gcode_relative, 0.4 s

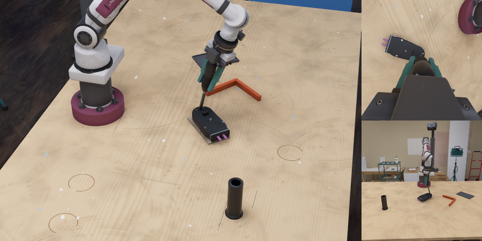R 357 6 164, -33 1 -94, -82 49 29, 32. Camera 686 -1460 1160, -21 77 -60, 96 26 -1

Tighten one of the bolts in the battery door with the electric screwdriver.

G91 G1 X7.8 Y-9.4 Z-5.0 A5.1 B4.8 C0.2 S0.4
